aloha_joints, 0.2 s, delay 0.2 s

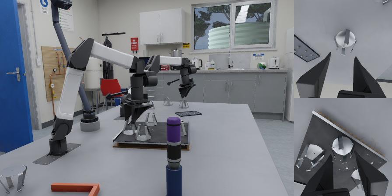R joints 48 17 92 71 89 -6, 265 -75 88, -2 1 -100, -81 58 2, 57. L joints -46 44 50 78 78 -53, 380 629 87, 24 -6 -97, 14 99 -2, 60. Camera 672 -941 344, -34 93 -16, 94 34 -3
[-0.802, 0.774, 0.869, 1.370, 1.359, -0.931, 0.79, 0.838, 0.304, 1.608, 1.237, 1.552, -0.112, 0.76]

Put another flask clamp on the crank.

[-0.802, 0.761, 0.940, 1.328, 1.363, -0.931, 0.79, 0.838, 0.306, 1.606, 1.238, 1.552, -0.112, 0.74]
